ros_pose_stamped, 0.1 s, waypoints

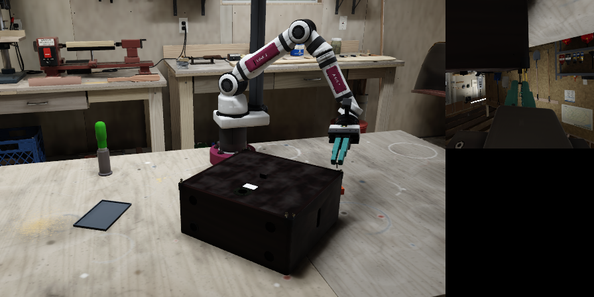R 477 144 172, 75 -58 -31, 64 76 12, 6. Camera 1333 -389 553, -91 24 -34, 26 97 0
pose: {position: {x: 0.4765, y: 0.1439, z: 0.1715}, orientation: {x: 0.306, y: 0.748, z: -0.156, w: 0.568}}
gripper: {position: 0.0060}

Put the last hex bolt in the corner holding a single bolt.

pose: {position: {x: 0.4693, y: 0.1601, z: 0.1653}, orientation: {x: 0.256, y: 0.760, z: -0.174, w: 0.572}}
gripper: {position: 0.0000}
